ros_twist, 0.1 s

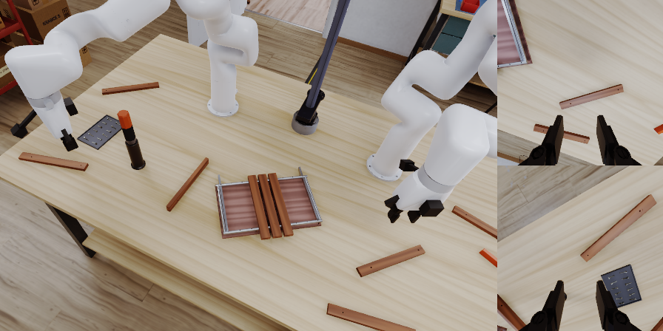R 571 -574 161, -1 0 -100, -45 -89 0, 44. L 391 362 203, 0 0 -100, -46 89 1, 45. Camera 958 134 887, -59 -21 -78, -42 90 8

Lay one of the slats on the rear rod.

right_twist: {linear: {x: 0.031, y: -0.184, z: -0.074}, angular: {x: -0.02, y: -0.01, z: -1.32}}
right_gripper: {position: 0.044}
left_twist: {linear: {x: -0.014, y: 0.056, z: -0.064}, angular: {x: 0.00, y: 0.00, z: 1.31}}
left_gripper: {position: 0.044}
